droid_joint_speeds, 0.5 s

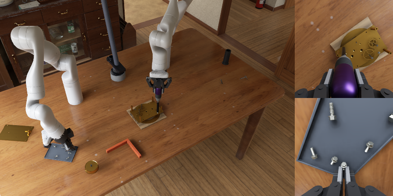R joints -38 40 -3 113 -22 36 -46, 411 -486 30, 5 27 -96, -98 18 0, 3. L joints 15 35 -39 86 23 68 -22, 442 27 209, 0 0 -100, -59 -81 0, 33. Camera 1343 -610 1194, -61 39 -69, 53 85 0

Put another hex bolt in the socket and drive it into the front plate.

[0.00, 0.00, 0.00, 0.00, 0.00, 0.00, 0.00, 1.00, 0.01, 0.02, 0.01, 0.03, 0.01, -0.05, -0.01, 1.00]
